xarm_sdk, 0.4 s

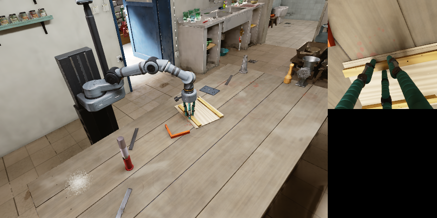R 546 428 791, 0 0 -100, -97 -23 0, 37. Base. Camera 1297 -392 1657, -64 50 -58, 67 73 -10
arm.set_servo_cartesian([546.1, 428.2, 791.5, 179.8, 0.2, -76.7])
arm.set_gripper_position(247)
base.move(0.0, 0.0, 0.0)

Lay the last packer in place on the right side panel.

arm.set_servo_cartesian([545.3, 428.6, 790.7, 180.3, -0.3, -76.7])
arm.set_gripper_position(343)
